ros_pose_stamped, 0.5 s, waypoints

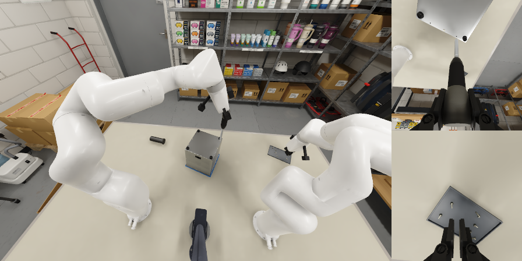R 481 -559 832, 4 2 -100, -17 98 1, 8. L 414 -80 1175, 6 -42 -91, 99 14 0, 34. Camera -81 9 1568, 68 8 -73, 11 -99 0
right_pose: {position: {x: 0.4807, y: -0.5593, z: 0.8320}, orientation: {x: -0.087, y: 0.996, z: 0.007, w: 0.021}}
right_gripper: {position: 0.0080}
left_pose: {position: {x: 0.4139, y: -0.0803, z: 1.1748}, orientation: {x: 0.640, y: 0.737, z: -0.142, w: 0.164}}
left_gripper: {position: 0.0337}

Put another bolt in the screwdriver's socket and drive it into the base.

right_pose: {position: {x: 0.4804, y: -0.5680, z: 0.8108}, orientation: {x: -0.075, y: 0.997, z: 0.002, w: 0.026}}
right_gripper: {position: 0.0090}
left_pose: {position: {x: 0.4139, y: -0.0803, z: 1.1756}, orientation: {x: 0.641, y: 0.737, z: -0.142, w: 0.164}}
left_gripper: {position: 0.0198}
